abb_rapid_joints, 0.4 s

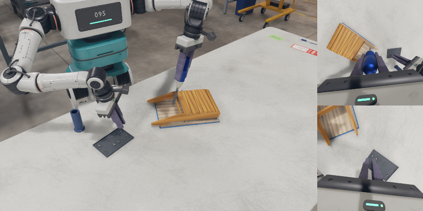R joints 66 32 -71 94 -101 84 15, 474 -82 76, -2 25 -97, 68 -71 -20, 11. L joints 98 43 -85 87 -76 91 -112, 513 183 246, 1 -23 -97, 38 -90 21, 37. Torso joints 340. Base. Camera 1227 -339 809, -67 39 -63, 51 86 0
T_ROB_R: MoveAbsJ [65.9,32.1,-71.2,94.1,-101.3,84.4,14.9], vmax, fine, tool0;
T_ROB_R: g_MoveTo 11.1;
T_ROB_L: MoveAbsJ [98.2,42.6,-85.0,87.0,-75.6,90.9,-111.6], vmax, fine, tool0;
T_ROB_L: g_MoveTo 37.2;
Set_torso [340.1];
Set_base [0.0,0.0,0.0];

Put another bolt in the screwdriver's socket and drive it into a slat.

T_ROB_R: MoveAbsJ [68.1,27.5,-75.4,85.9,-107.2,91.3,36.4], vmax, fine, tool0;
T_ROB_L: MoveAbsJ [100.9,33.3,-89.8,73.9,-83.1,97.2,-134.8], vmax, fine, tool0;
T_ROB_L: g_MoveTo 27.2;
Set_base [-0.1,0.0,0.0];
